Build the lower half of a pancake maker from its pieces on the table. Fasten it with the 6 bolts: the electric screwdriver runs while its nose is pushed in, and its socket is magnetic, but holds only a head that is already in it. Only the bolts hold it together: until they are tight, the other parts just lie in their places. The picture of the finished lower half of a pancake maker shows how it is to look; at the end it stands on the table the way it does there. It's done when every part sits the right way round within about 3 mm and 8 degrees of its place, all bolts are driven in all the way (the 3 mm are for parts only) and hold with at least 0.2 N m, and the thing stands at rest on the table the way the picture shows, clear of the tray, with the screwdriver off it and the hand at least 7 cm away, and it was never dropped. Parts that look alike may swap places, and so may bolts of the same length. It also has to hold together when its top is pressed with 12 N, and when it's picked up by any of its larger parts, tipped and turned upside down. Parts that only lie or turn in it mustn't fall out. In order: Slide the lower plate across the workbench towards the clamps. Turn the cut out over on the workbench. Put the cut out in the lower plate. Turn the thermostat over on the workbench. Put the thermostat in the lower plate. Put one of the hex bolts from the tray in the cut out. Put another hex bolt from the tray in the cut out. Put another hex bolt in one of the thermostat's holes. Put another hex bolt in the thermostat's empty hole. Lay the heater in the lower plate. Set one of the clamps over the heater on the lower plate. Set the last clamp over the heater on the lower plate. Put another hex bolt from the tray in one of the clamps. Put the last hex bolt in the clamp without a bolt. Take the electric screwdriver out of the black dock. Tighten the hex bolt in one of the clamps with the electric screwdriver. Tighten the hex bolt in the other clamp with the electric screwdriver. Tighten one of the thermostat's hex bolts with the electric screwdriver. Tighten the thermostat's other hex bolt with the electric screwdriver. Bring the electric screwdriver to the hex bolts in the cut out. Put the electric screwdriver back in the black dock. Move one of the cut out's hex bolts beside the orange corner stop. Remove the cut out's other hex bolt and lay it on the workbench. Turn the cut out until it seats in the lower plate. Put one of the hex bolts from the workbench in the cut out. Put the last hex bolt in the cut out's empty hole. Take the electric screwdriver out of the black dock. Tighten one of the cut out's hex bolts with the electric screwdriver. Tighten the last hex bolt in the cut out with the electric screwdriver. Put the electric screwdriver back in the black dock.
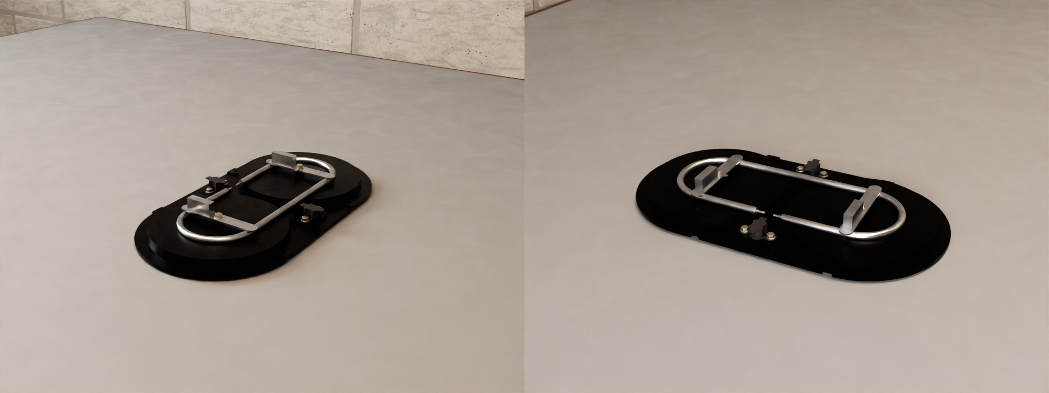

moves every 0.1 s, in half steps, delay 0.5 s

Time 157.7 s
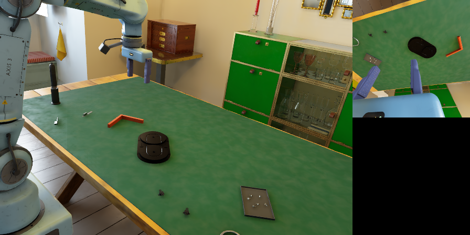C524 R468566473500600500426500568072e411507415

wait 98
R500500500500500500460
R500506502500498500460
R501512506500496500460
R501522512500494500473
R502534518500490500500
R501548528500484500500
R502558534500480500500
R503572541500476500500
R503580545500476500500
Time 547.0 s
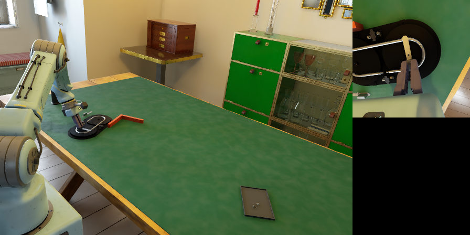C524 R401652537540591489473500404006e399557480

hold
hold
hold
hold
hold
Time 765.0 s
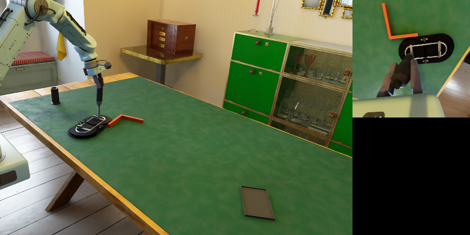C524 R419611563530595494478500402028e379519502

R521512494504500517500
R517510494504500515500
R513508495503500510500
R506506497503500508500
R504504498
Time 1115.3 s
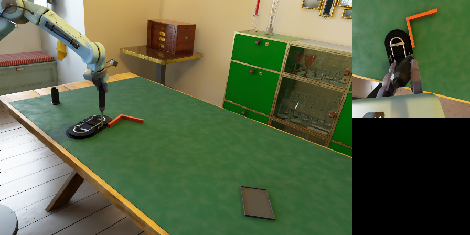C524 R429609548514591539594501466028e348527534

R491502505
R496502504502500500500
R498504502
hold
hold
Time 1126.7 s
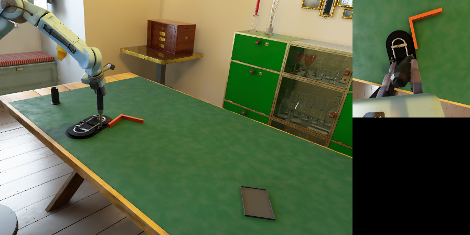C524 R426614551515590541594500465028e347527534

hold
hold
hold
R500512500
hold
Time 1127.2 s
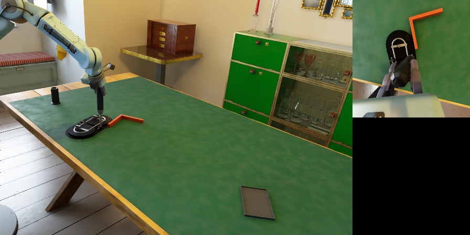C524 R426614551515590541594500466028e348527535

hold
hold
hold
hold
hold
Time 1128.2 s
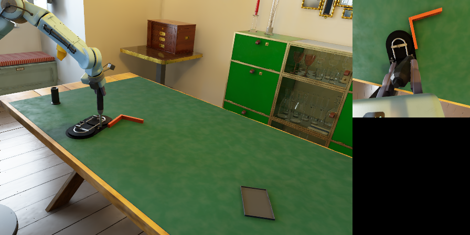C524 R426614551515590541594500465028e348527534

R518506502499500512500
R522506502498500514500
R524508503498500514500
R526508503498500518500
R528510503498500518500
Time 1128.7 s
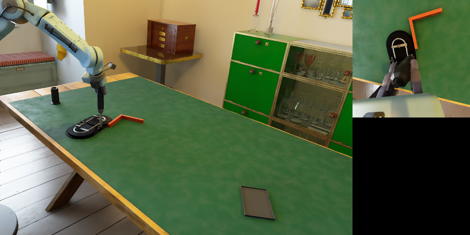C524 R427613551513590541594502465028e348527535

R530510503498500518500
R530510503498500518500
R528510503498500516500
R524510503498500514500
R520508504501502512500
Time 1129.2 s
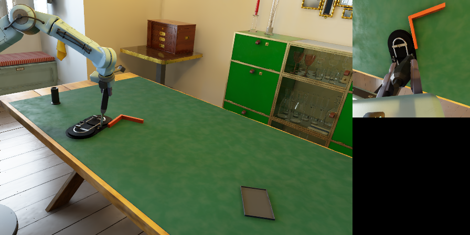C524 R433614552498592539592516465028e356537535

R516506504501502510500
R512504503501500506500
hold
R504496500502502500500
R504492502
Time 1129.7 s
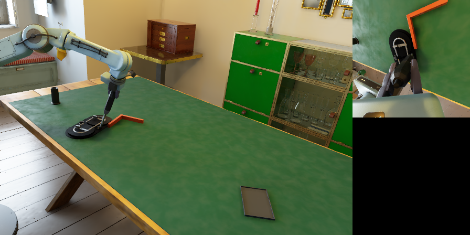C524 R440617552482592536588531465028e367553532

R502486502
R498484500
hold
hold
hold
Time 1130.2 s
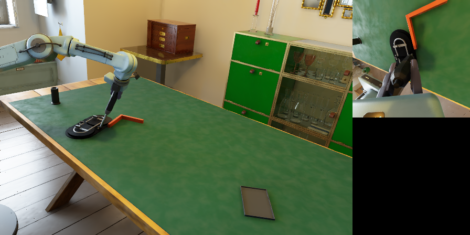C524 R442617553479591536587535464028e372562530

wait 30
R498496498
R496490498500500498500
R491486495501500494500
R477484489501498488500
R468484484500498484500
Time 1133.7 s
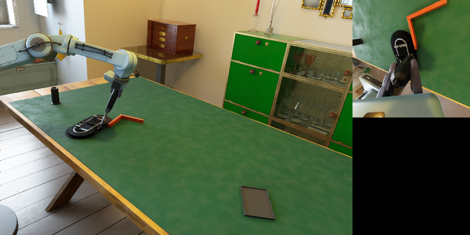C524 R442615553479591536587534464028e371561530

R460484481500498480500
R456486479502500478500
R450486476503500476500
R449488474503500474500
R453490475503500476500
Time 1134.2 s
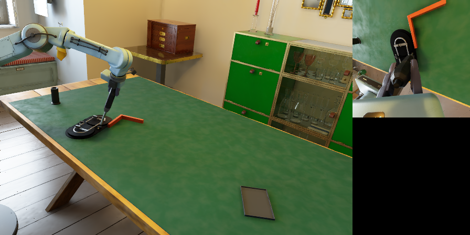C524 R438612551487592537590526465028e364547532

R464492478502500484500
R477496487501500490500
R491498495
hold
hold
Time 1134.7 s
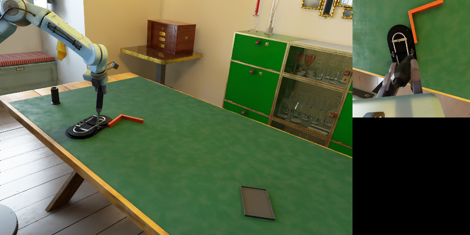C524 R426610545508592539594507466028e350529533

hold
hold
hold
hold
hold
hold
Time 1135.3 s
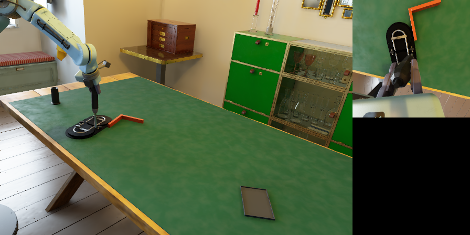C524 R422609543514591540594501466028e344522530

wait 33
R502498502
R503500506502500498500
R507502509
R507502509
R505502509
R504504504
R502502500
hold
hold
hold
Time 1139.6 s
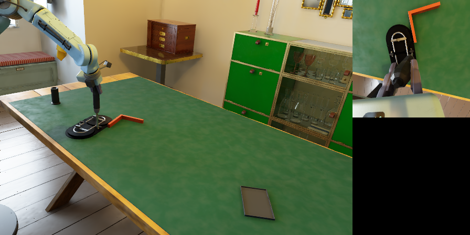C524 R423610545514590541594500466028e345524531

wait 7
R500500500500502500500
R498502502
R498502502
R500502500
R500502500
R500502500
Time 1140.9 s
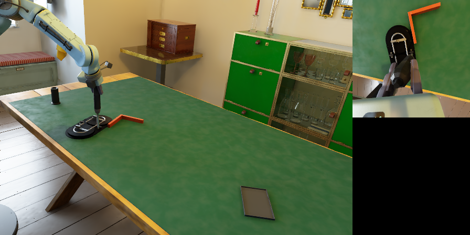C524 R424611545515590541594500466028e346524531

hold
hold
hold
hold
hold
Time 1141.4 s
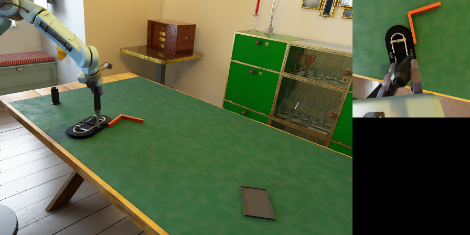C524 R424612545515590540594500465028e346524532

R500500498
R503502490506500503500
R506502479511500505500
R512504467517500508500
R514504463521500508500
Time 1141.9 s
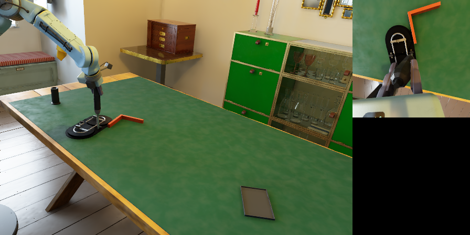C524 R424612545515590540594500465028e346524532

R514506461523500509500
R514508465519500508500
R511508471517500508500
R508506479513500506500
R503504488
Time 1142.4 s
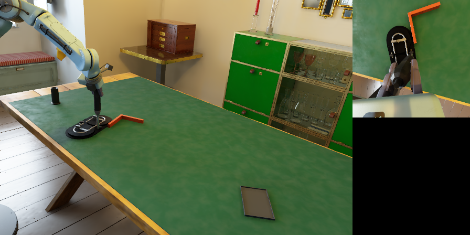C524 R425612541512587548593507465028e349526526

R500500498
R500500502
hold
hold
hold
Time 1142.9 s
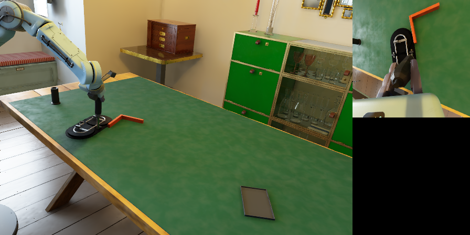C524 R429614532505576565592521468028e358532514

hold
R498498502496500498500
R495494511491500495500
R491492523485500494500
R489492529481500492500
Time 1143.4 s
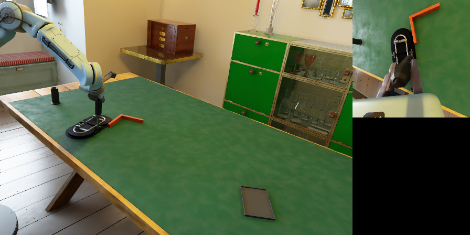C524 R429614533505576564592521468028e358532514

R486492531479500492500
R486494531479500492500
R489496529479500492500
R489498527481500492500
R492498521485500494500
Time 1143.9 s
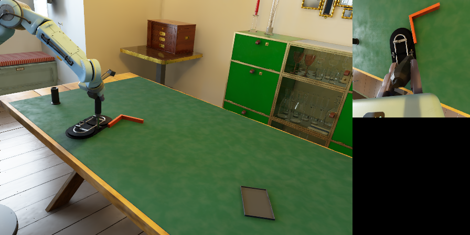C524 R427613535507580560593517467028e355530518

R497500510
hold
hold
hold
hold
